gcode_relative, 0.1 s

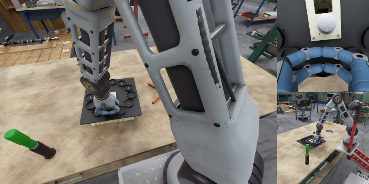R 657 222 92, 12 -2 -99, -18 -98 0, 0, tips 19 -7 130, 18 4 130, -18 8 131, -18 -8 131. Base. Head -16 48. Camera 290 168 614, 64 -18 -74, -27 -96 0

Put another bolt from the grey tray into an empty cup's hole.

M100 (thumb) 0.0 -1.6 0.3
M100 (index) 0.0 3.6 0.2
M100 (middle) 0.0 2.7 1.0
M100 (ring) 0.0 -2.7 1.0
